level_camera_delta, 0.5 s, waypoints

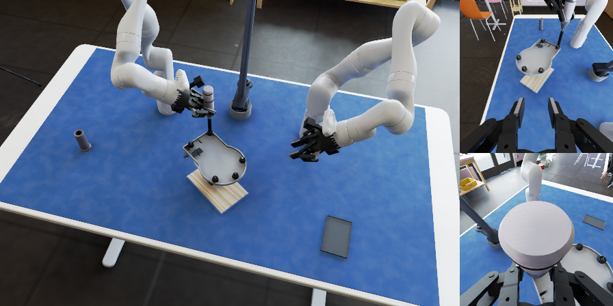R -61 971 899, 74 64 21, 27 -1 -96, 35. L 230 959 714, -69 70 17, 24 0 97, 39. Camera 1309, 1 81 59, 100 -2 0

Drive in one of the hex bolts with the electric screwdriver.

R500502501500500500465 L500500500
